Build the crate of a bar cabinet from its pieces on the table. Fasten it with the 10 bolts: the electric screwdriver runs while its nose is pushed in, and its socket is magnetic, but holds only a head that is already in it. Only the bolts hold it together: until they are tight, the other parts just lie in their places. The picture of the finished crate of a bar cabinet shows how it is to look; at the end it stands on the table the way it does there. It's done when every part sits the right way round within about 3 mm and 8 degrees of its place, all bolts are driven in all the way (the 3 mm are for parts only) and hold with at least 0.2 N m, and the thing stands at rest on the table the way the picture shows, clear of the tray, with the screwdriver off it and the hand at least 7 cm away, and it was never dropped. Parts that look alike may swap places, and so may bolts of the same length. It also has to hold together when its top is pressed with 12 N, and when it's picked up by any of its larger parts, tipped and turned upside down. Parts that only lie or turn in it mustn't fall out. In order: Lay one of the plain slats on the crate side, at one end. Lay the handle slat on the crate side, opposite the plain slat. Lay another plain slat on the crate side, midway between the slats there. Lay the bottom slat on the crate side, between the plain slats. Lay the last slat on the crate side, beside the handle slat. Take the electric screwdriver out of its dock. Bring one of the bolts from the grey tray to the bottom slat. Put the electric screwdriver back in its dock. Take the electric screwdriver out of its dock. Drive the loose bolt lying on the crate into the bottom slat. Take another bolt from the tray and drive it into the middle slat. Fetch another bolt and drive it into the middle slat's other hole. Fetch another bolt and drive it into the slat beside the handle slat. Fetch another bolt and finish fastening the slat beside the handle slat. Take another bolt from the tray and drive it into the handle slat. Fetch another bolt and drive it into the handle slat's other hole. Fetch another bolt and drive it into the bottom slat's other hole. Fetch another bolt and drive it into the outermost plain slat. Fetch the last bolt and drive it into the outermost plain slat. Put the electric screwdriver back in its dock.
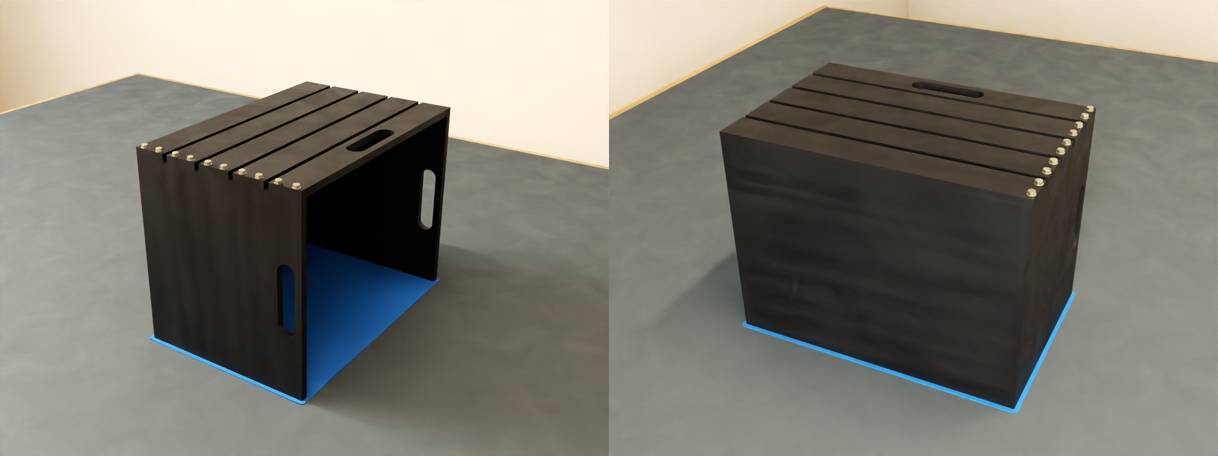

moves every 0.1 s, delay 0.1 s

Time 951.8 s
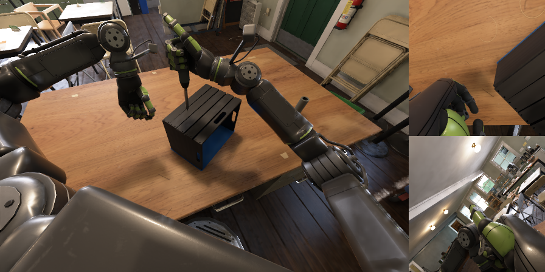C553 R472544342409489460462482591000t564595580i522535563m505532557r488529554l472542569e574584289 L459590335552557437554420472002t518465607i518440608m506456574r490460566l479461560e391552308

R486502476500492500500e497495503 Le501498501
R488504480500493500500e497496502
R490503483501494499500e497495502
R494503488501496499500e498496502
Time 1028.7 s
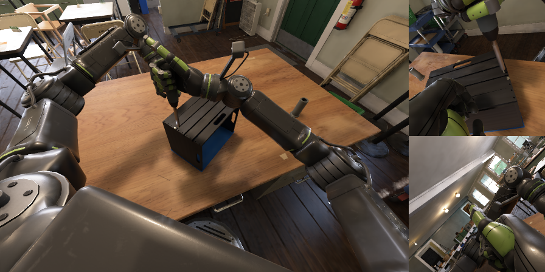C554 R467549326417490445447484583000t564595580i522535562m506532557r489529554l472542570e576584288 L467594363489598482406496535002t517466606i518440608m506457574r490460566l479461560e410563324

hold
hold
hold
hold
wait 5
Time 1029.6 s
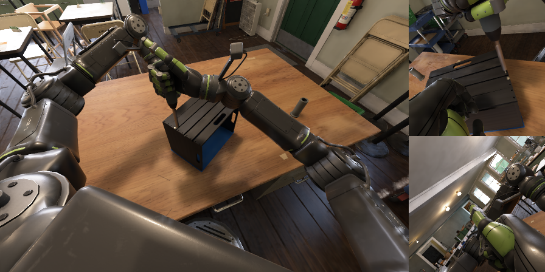C554 R466550325418490444446484582000t564595580i522535562m506532557r489529554l472542570e576584288 L467595363489598482406496535002t517466606i518440608m506457574r490460566l479461560e410563324

hold
hold
hold
hold
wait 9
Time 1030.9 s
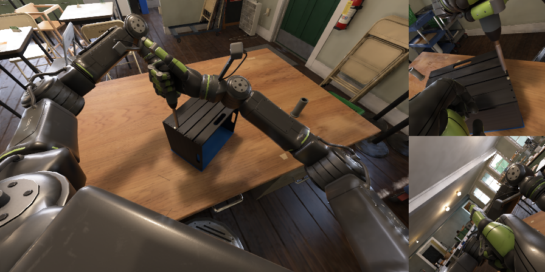C554 R466550325418490444446484582000t564595580i522535562m506532557r489529554l472542570e576584288 L467595363489598482406496534002t517466606i518440608m506457574r490460566l479461560e410563324

hold
hold
hold
hold
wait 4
